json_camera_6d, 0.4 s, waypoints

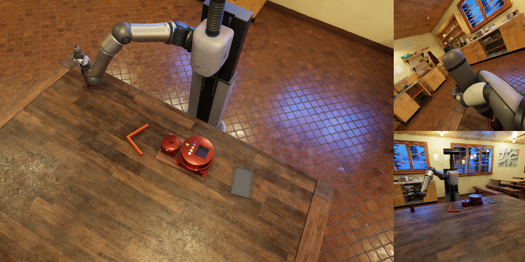R -640 -380 1293, -95 -24 20, 31 -79 53, 0, tips 14 39 102, 18 46 104, 3 48 104, -11 45 103. Base. Camera 1168, 10 -51 -85
{"arm": {"position": [-0.640, -0.380, 1.293], "rotation": [-0.025, -0.568, -0.822, 0.313, -0.786, 0.533], "gripper": 0.000, "thumb": [0.014, 0.039, 0.102], "index": [0.018, 0.046, 0.104], "middle": [0.003, 0.048, 0.104], "ring": [-0.011, 0.045, 0.103]}, "base": [0.000, 0.000, 0.000]}

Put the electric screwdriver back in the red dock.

{"arm": {"position": [-0.642, -0.365, 1.317], "rotation": [-0.031, -0.571, -0.820, 0.312, -0.785, 0.535], "gripper": 0.000, "thumb": [0.020, 0.045, 0.099], "index": [0.017, 0.039, 0.101], "middle": [0.003, 0.047, 0.104], "ring": [-0.011, 0.045, 0.102]}, "base": [0.000, 0.000, 0.000]}
